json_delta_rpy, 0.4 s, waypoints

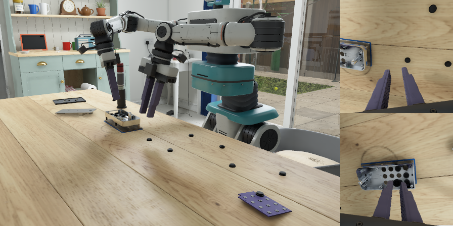R 506 -32 864, -13 17 -98, -17 -97 -15, 17. L 472 196 853, 24 -11 -96, -33 92 -19, 26. Base. Camera 849 1120 1112, -43 -86 -26, -90 45 0

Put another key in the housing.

{"right": {"position": {"x": 6.3, "y": 31.2, "z": -47.7}, "rotation": {"roll": -9.2, "pitch": -7.1, "yaw": 3.7}, "grip": 0.09}, "left": {"position": {"x": 5.4, "y": 21.6, "z": -57.6}, "rotation": {"roll": 9.2, "pitch": 4.4, "yaw": 5.2}}}
